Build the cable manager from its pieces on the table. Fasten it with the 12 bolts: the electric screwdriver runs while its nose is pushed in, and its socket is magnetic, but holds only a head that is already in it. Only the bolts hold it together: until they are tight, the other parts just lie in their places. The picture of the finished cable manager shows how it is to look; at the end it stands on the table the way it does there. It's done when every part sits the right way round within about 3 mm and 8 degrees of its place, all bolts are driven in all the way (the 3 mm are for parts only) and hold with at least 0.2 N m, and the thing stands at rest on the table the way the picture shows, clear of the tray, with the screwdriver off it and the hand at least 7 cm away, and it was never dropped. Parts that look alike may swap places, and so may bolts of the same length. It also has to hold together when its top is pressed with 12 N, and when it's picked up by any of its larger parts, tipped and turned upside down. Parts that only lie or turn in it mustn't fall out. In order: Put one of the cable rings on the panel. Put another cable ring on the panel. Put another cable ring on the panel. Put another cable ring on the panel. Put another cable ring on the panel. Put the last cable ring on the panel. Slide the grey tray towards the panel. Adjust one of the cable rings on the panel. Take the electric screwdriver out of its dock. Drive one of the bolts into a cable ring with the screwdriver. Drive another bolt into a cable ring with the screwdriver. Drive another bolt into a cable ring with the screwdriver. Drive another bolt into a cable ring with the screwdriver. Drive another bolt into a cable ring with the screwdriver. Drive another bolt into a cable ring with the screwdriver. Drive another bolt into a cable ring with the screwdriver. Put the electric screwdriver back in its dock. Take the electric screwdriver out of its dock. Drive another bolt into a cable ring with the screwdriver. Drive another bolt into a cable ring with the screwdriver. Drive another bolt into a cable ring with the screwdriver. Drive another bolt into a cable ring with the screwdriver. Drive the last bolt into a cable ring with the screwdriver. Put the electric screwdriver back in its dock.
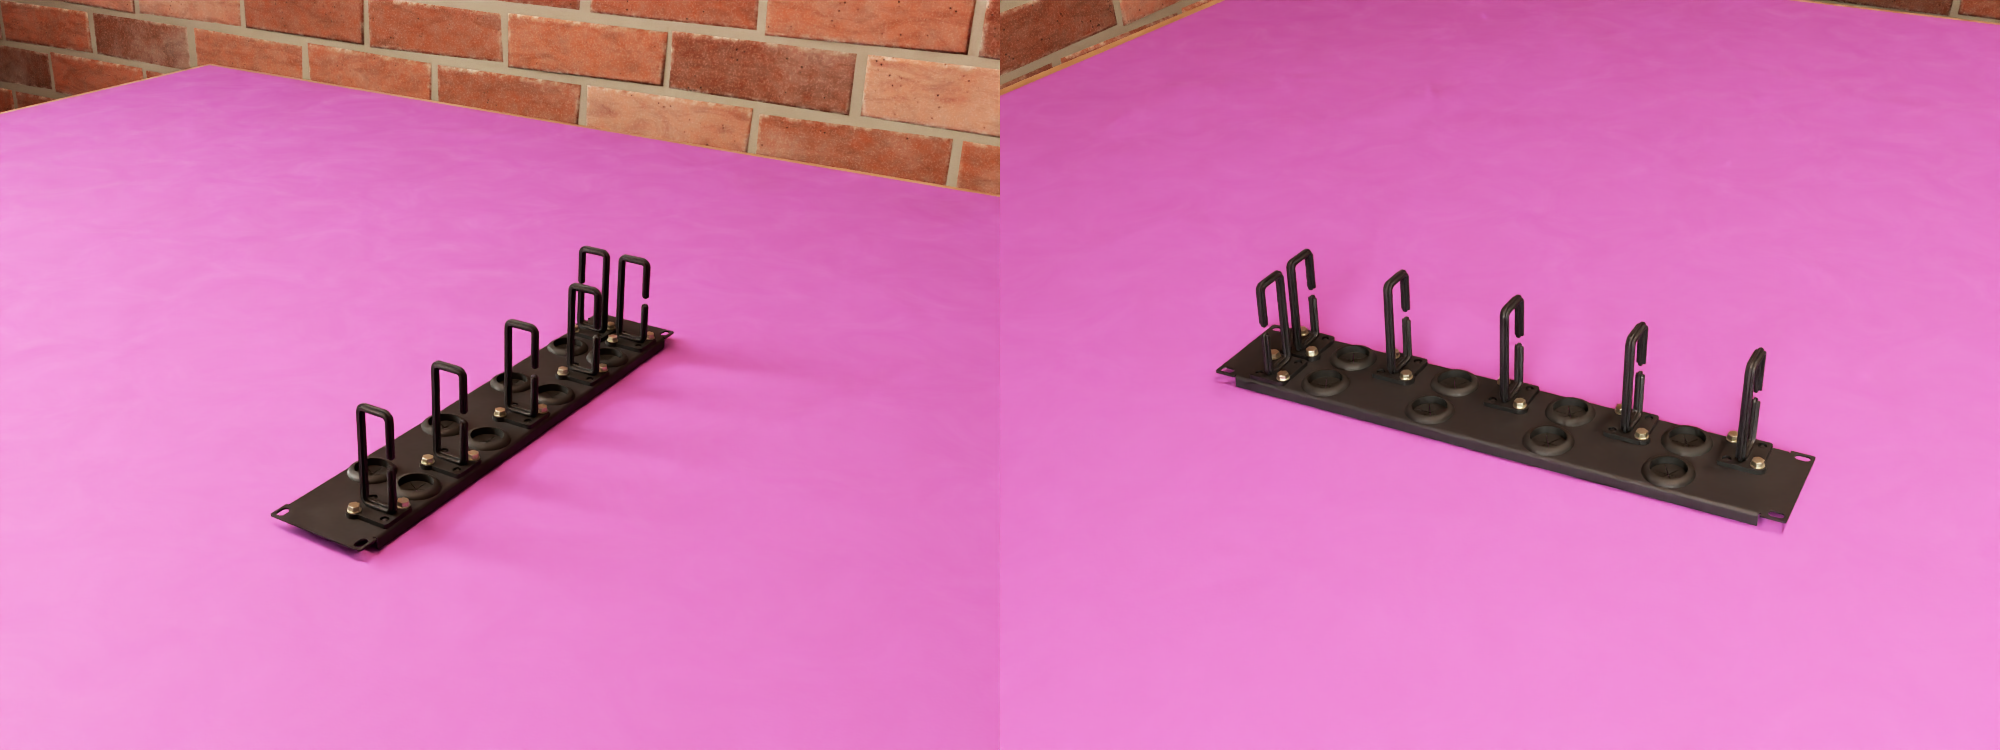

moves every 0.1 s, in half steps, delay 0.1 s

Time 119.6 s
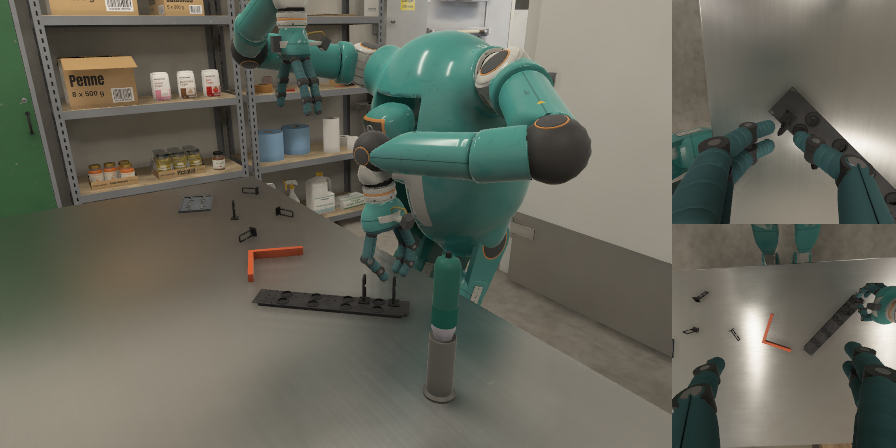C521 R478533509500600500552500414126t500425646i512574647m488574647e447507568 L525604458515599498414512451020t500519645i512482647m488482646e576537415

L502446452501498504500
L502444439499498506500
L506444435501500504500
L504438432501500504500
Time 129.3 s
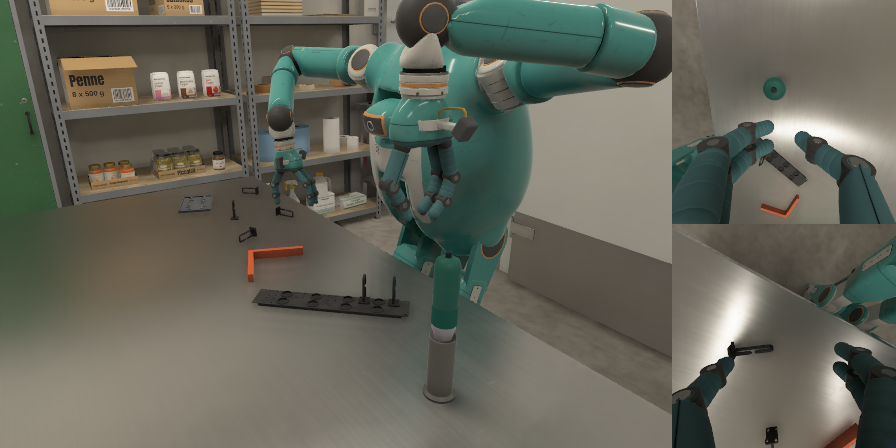C521 R468612585513599494586486450109t500436645i512562646m488562646e466519655 L526556403500600500414500448022t500520645i512481647m488482646e599507417

R498512501
R497506503
R495504504
R493504504
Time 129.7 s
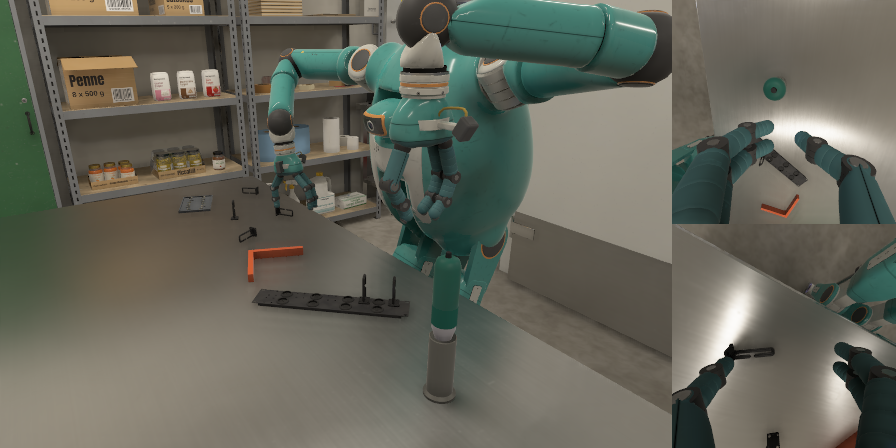C521 R467614585512599494586487450110t500436645i512562646m488562646e466521655 L527556403500600500414500448022t500520645i512481647m488482646e599507417

R491504505499500498500
R492506506
R492506506
R492504506
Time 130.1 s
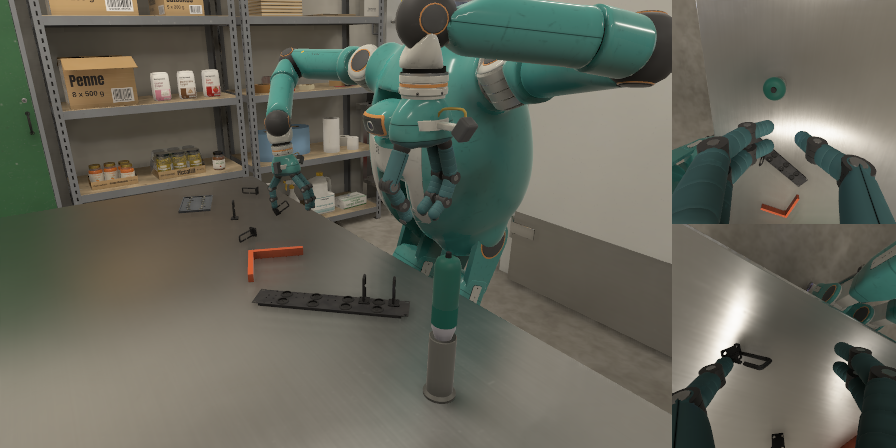C521 R465615586512599494586486450110t500435645i512562646m488562646e466521655 L526556403500600500414500448022t500520645i512481647m488482646e599507417

R492504506t500501501
R492504506
R494506505t500502501
R494508505
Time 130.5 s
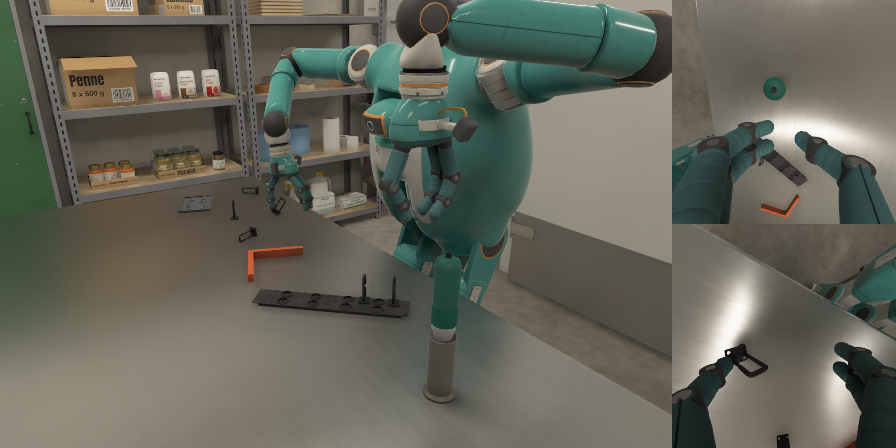C521 R464616588512599494586486450110t500435646i512562646m488562646e466520656 L526556403500600500414500448022t500520645i512481647m488482646e599507417

R494508502t500501500
R494508502
R494510502
R494510502
